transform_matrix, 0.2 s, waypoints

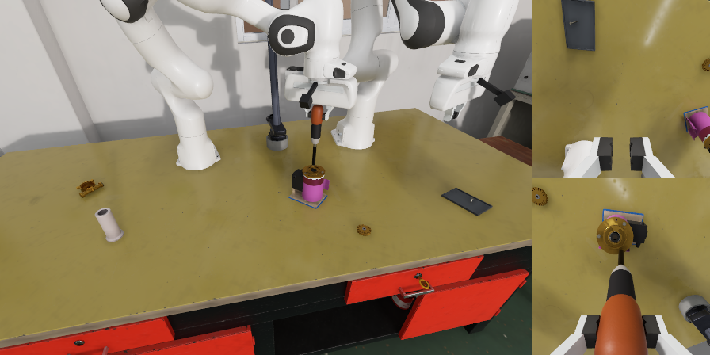R 378 41 285, 0 0 -100, -65 -76 0, 34. L 497 373 292, 1 0 -100, 38 -92 0, 14. Camera 1067 -222 563, -82 12 -56, 18 98 -4
right matrix: 0.762 -0.648 -0.004 0.378 -0.648 -0.762 -0.001 0.041 -0.002 0.004 -1.000 0.285; gripper: 0.034
left matrix: 0.924 0.383 0.006 0.497 0.383 -0.924 0.003 0.373 0.007 0.000 -1.000 0.292; gripper: 0.014

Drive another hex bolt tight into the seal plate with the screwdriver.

right matrix: 0.762 -0.647 -0.009 0.378 -0.647 -0.762 -0.004 0.041 -0.005 0.009 -1.000 0.276; gripper: 0.028
